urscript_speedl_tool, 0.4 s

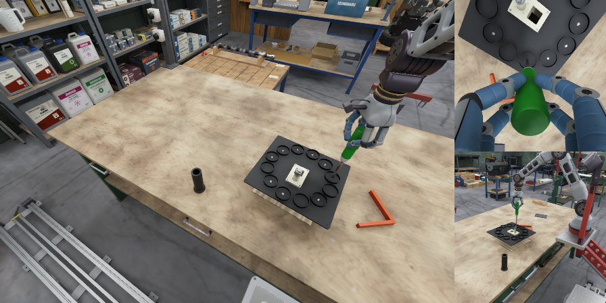R 386 408 410, 2 100 2, 1 -2 100, 9, tips 20 -12 143, 18 13 144, -18 8 143, -18 -11 143. Base. Head 29 48. Camera 684, 0 74 67, 100 0 0

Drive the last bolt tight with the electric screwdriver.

speedl(in_tool([-0.012, -0.007, -0.001, -0.03, 0.07, 0.00]), a=5)
rq_move(255)
set_thumb([0.000, 0.000, 0.000])
set_index([0.000, 0.000, 0.000])
set_middle([0.000, 0.000, 0.000])
set_ring([0.000, 0.000, 0.000])
set_base([0.000, 0.000, 0.000])
set_head([0.00, 0.00])
